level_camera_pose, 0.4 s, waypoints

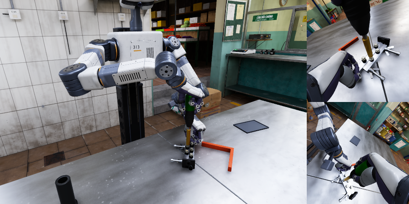R 128 281 654, -1 100 10, 93 -3 35, 22, tips 16 31 124, 24 64 125, 5 70 126, -10 43 56, -22 41 50. L 162 464 699, -17 96 -22, -76 2 65, 0, tips 18 -44 101, 20 -51 104, 7 -45 62, -10 -43 56, -21 -41 51. Camera 474, -1 35 94, 100 2 0
R532570413499600510593497535022t500500500i500500500m500500500r500500500l500500500 L541616425483596478424502565000t500500500i500500500m500500500r500500500l500500500

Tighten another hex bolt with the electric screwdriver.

R532571414499599510593497535006t499522492i498493498m501485495 L540620425483597480424500565000t500498502i500504501m500500501
